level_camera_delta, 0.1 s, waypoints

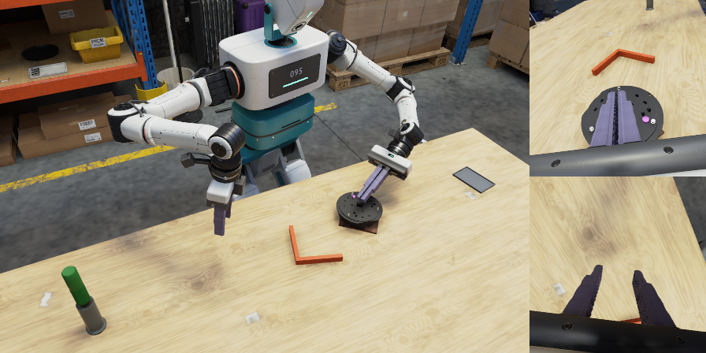R -104 754 707, -10 99 5, 20 -3 98, 48. L 295 850 899, -63 44 -64, -71 1 71, 3. Base. Camera 927, 0 65 76, 100 0 0

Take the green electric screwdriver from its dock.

R436483461494471503500 L500500500501500500503 B500500500
